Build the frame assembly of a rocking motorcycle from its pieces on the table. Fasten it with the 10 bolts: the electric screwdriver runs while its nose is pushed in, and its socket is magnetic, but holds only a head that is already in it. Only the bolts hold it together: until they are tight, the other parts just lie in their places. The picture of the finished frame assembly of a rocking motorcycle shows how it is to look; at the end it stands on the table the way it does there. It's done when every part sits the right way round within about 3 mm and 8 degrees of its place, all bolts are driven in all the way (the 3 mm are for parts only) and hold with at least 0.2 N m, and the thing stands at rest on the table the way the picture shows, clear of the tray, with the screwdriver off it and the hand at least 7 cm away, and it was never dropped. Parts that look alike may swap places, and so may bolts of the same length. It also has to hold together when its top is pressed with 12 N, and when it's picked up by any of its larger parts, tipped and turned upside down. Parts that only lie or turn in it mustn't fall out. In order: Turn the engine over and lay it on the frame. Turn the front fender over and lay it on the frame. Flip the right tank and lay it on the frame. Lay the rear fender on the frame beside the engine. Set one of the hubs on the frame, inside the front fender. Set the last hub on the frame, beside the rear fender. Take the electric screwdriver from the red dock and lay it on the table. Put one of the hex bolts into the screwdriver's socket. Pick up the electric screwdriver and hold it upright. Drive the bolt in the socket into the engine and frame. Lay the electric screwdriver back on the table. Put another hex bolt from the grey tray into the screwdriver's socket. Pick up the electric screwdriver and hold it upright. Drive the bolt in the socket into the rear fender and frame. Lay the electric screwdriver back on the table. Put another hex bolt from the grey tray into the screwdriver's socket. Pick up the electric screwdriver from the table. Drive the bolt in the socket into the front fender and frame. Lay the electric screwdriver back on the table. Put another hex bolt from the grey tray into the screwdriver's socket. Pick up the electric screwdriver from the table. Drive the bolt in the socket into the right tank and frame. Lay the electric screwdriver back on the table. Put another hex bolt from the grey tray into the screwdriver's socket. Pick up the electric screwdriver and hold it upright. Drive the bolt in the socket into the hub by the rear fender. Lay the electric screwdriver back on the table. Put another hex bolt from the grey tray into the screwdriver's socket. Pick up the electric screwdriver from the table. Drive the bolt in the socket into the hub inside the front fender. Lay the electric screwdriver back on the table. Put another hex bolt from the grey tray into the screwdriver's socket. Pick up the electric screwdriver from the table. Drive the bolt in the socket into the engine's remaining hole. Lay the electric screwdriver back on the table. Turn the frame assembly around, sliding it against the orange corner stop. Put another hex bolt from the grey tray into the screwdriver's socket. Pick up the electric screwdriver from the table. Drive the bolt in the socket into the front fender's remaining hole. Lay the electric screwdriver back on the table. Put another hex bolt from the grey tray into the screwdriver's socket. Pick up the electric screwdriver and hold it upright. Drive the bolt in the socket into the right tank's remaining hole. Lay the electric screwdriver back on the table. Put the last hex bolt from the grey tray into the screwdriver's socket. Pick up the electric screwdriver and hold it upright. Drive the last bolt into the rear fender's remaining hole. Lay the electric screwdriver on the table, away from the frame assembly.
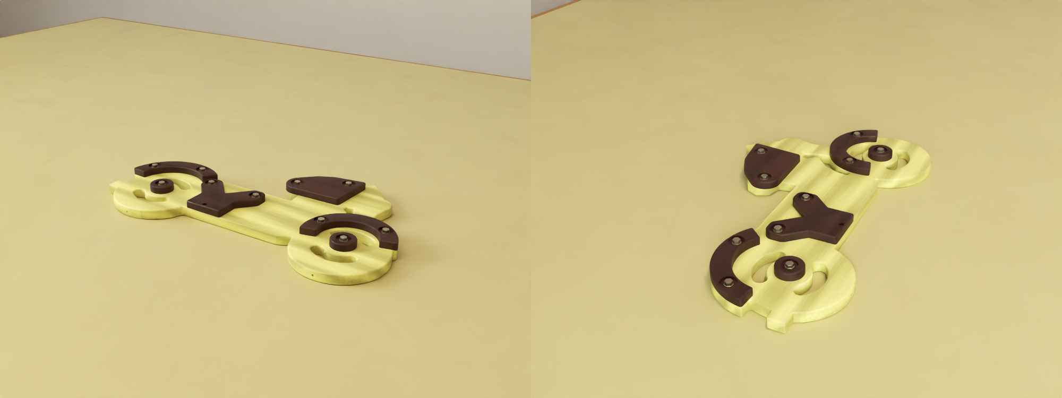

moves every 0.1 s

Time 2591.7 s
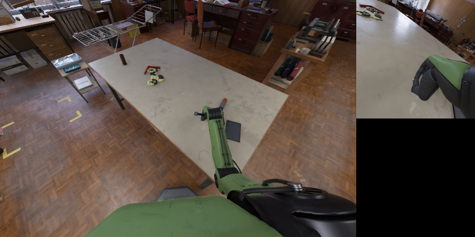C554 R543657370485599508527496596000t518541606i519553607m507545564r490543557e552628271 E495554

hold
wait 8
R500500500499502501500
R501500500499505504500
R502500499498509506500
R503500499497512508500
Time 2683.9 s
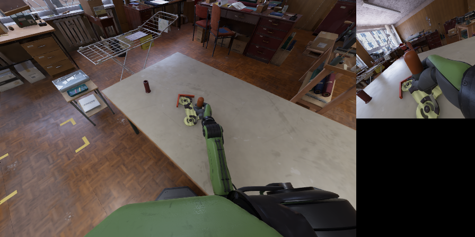C554 R528630367439547564568491572002t516546622i524564624m506561624r490544556e548633249 E495554

R499509500
hold
Rt498518492
R500510500
Rt498519491
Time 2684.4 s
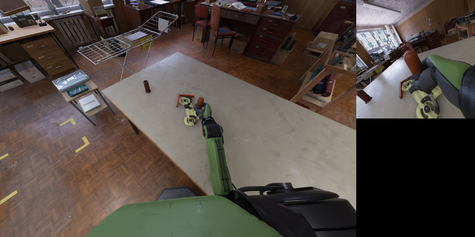C554 R528630367439547564568490572002t516545622i524564624m506561624r490544556e548633250 E495554

hold
hold
hold
hold
R499510500
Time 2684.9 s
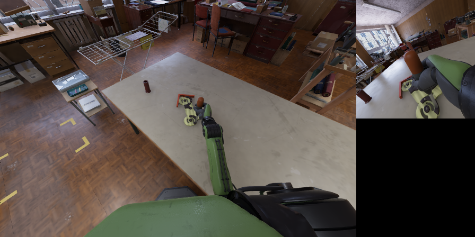C554 R528631367439547564568491572002t516545622i524564624m506561624r490544556e548633249 E495554

hold
hold
hold
hold
Rt497518491
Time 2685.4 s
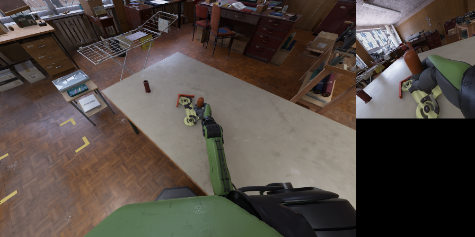C554 R528631367439547564568491572002t516545622i524564624m506561624r490544556e548633250 E495554

hold
hold
Rm499489494
hold
hold
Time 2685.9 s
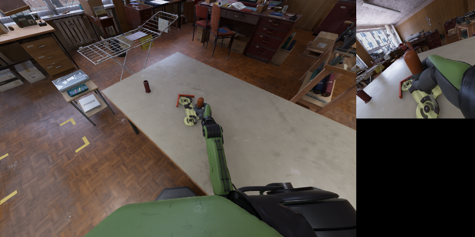C554 R528631367439547564568491572002t516545622i524564624m506561624r490544556e548633249 E495554

hold
R499510499
hold
hold
Ri499494499
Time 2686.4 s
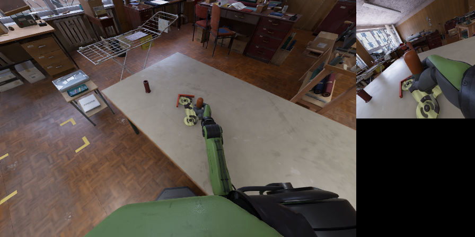C554 R528631367439547564568490573002t515546622i524564624m506560623r490544556e548633249 E495554

hold
hold
hold
Rt498518492
hold
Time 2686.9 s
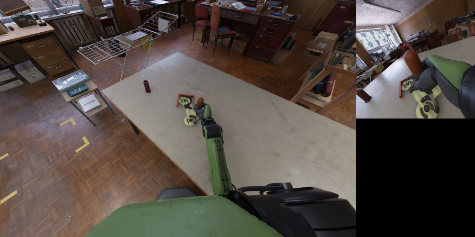C554 R528631367439547564568491572002t515545622i524564624m506560623r490544556e548633249 E495554

hold
R500510500
hold
hold
hold
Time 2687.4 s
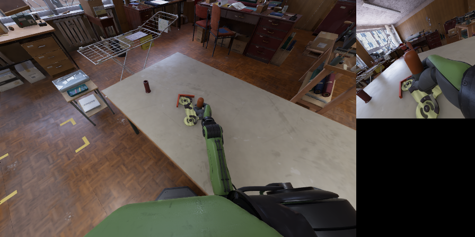C554 R528631367439547564568491572002t515545622i524564624m506560623r490544556e548633249 E495554

hold
hold
hold
hold
hold
hold
hold
Rm500491495
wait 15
Rt499518492i499493498
hold
hold
Ri499495499
hold
hold
Ri499494499
hold
hold
hold
R499509500
R499508501498500500500
R499506501
R499505501498500500500
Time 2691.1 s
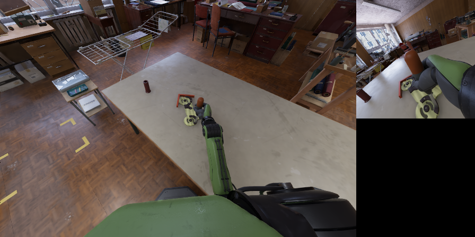C554 R528631367439548563568491573002t515545622i524564624m507560623r490544556e548633250 E495554

R498504502497500499500
R498505504496500499500
R498505506494500499500
R497505507493500498500
R497506508493499498500
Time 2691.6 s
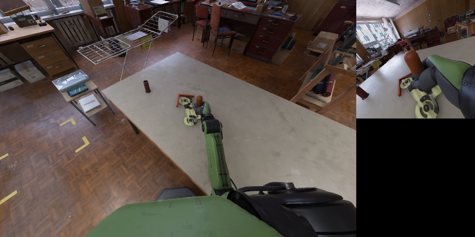C554 R527631370440554559567495574002t515545622i524564624m507560623r490544556e547632254 E495554

R497506508493499498500
R497506507493499498500
R498506507493500499500
R498506508493500499500
R497506508493499498500
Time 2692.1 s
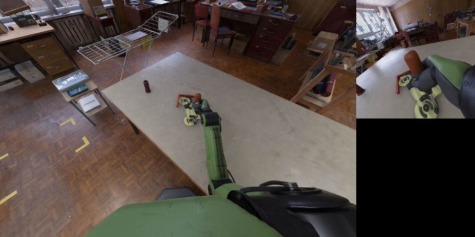C554 R526632374441562552567501574002t515545622i524564624m507560623r490544556e545631262 E495554

R497506507493499498500
R497507507493499498500
R497507507493499498500
R497506507493499499500
R497507507493499499500
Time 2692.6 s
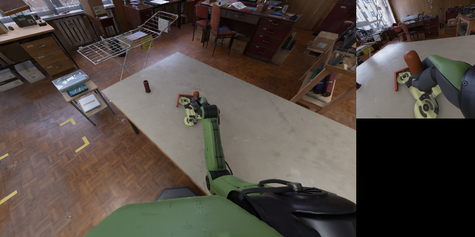C554 R525633377442568544566507575002t515545622i524564624m507560623r490544556e544628269 E495554

R497507507493499498500
R497507506493499498500
R497507505494499499500
R497507505494499499500t498518492
R498507504494499499500
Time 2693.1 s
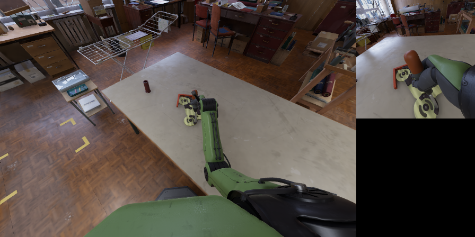C554 R524634381443575535564514575002t515545622i524564624m507559623r490544556e542625277 E495554

R498502503
R498496502498500500500
R498489502
R498483505
R498485505
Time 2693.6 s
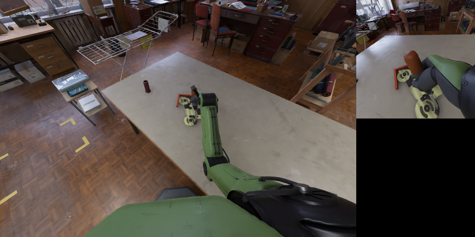C554 R523630382443576532564516575001t515545622i524563624m507560623r490544557e541623281 E495554

R499492503
hold
hold
hold
hold
hold
hold
Rt500519491
hold
Rt500519492
Rt500518492
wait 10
Ri500494498
hold
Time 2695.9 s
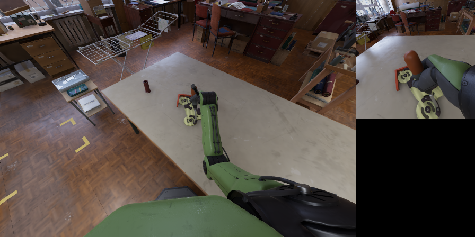C554 R523629383443576532564516575001t515545622i524562623m507560623r490544557e541623282 E495554

hold
Ri499496499
hold
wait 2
Rt501519492
hold
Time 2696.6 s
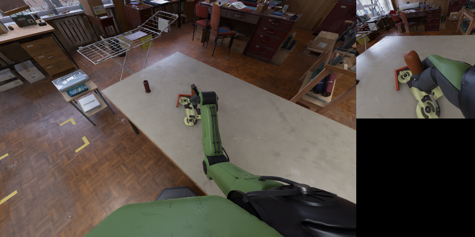C554 R523629383443576532564516575001t515545622i524563623m507560623r490544557e541623282 E495554

hold
Ri499495499
Rt500519491
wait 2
Ri500494499
Rt500518492
hold
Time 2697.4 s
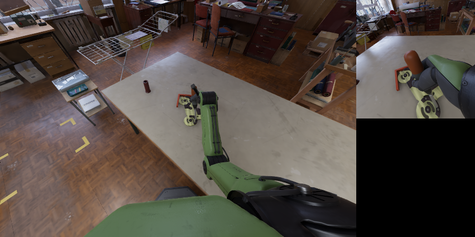C554 R523629383443576532564516575001t515546622i524563623m507560623r490544557e541623282 E495554

hold
hold
hold
hold
hold
hold
hold
hold
hold
Rt501519491
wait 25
Ri499494498
hold
hold
hold
hold
R500498499
R500492499i499495499
R500485499
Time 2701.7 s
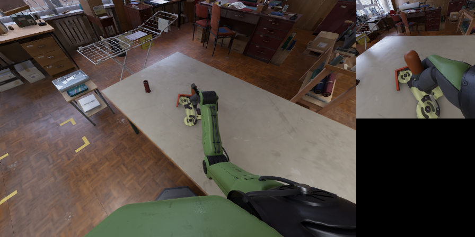C554 R523628383443576532564516575000t516546622i524563623m507560623r490544557e541622282 E495554

R500479500503500500500
R500477500506500500500t501518492
R501478500507500500500
R501482501506500500500
R500489501504500500500
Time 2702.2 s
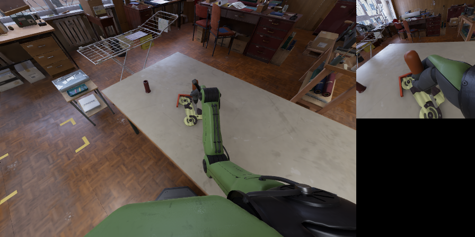C554 R523618383443572539564509576001t516546622i524563623m507560623r490544557e541622283 E495554

hold
hold
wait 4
R503499499 B500500492
R511499497500502499500 B500500479
R521499495500505499500 B500500469
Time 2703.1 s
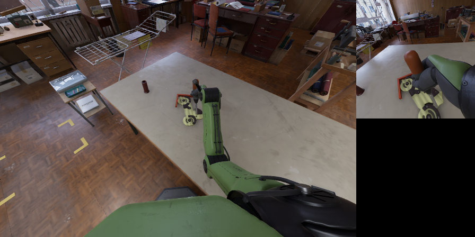C554 R523618383443572540564509576001t516546622i524563623m507560623r490544557e543622282 E495554

R522498495500505499500 B500500472
R508498498500502500500 B500500485
R489499502500498500500
R479499504500495500500
R483499503500496500500
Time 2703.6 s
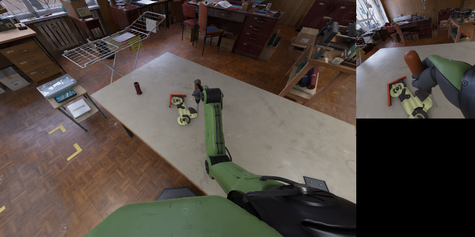C554 R525618383443572541565509575001t516546622i524563623m507560623r490544557e543622283 E495554

R492498501500498500500
hold
hold
hold
hold
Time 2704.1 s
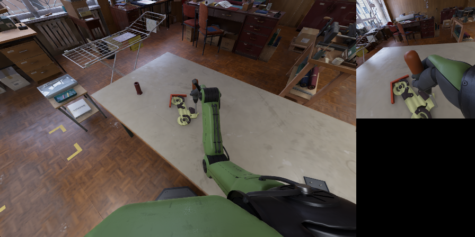C554 R523617383442572540564509577001t516546622i524563623m507560623r490544557e541622283 E495554

hold
hold
hold
hold
hold
R504501500499501499500
